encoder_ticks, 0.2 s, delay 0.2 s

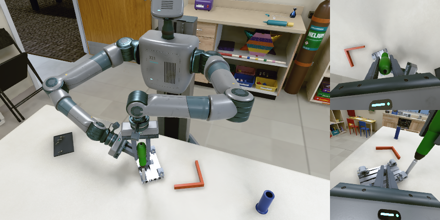R joints 76 35 -98 106 -54 27 -61, 528 70 61, -10 88 -46, 99 12 1, 9. L joints 99 26 -89 95 -82 94 -85, 618 97 187, 0 0 -100, 43 -90 0, 36. Torso joints 601. Base. Camera 1135 379 889, -73 -27 -63, -35 94 1
2912,2449,931,3250,1435,2353,1357,9,3170,2348,1039,3130,1115,3117,1076,36,601,0,0,2048

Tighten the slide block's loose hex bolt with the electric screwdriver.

2914,2447,925,3248,1431,2353,1361,10,3167,2348,1037,3131,1113,3115,1075,26,601,0,0,2048
